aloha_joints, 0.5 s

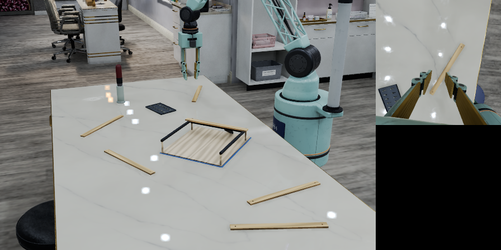R joints 48 28 120 0 33 43, 450 -472 118, 0 0 -100, -100 2 0, 48. Torso joints 7. Base. Camera 1126 1828 786, -25 -89 -38, -96 28 -1
[0.844, 0.486, 2.090, 0.003, 0.569, 0.749, 0.27, 0.007, 0.000, 0.000, 0.000]

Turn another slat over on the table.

[0.878, 0.495, 2.149, 0.007, 0.492, 0.944, 0.27, 0.007, 0.000, 0.000, 0.000]
